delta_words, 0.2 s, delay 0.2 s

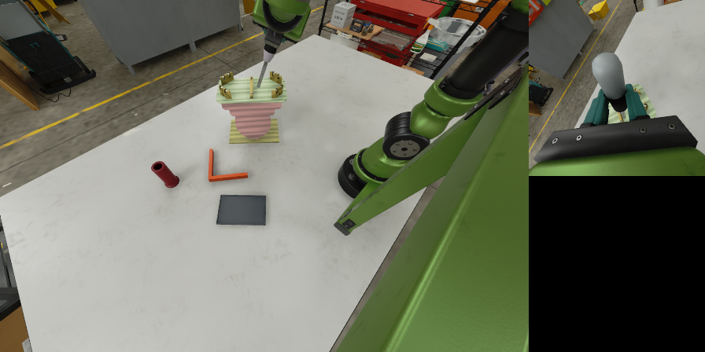R 28 180 508, -2 53 85, 94 31 -17, 32. Camera 1291, 0 86 51, 100 0 0

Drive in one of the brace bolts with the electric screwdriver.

R right 24 up 22 away 1 tipnear 2 cw 12 tipright 15 close 10
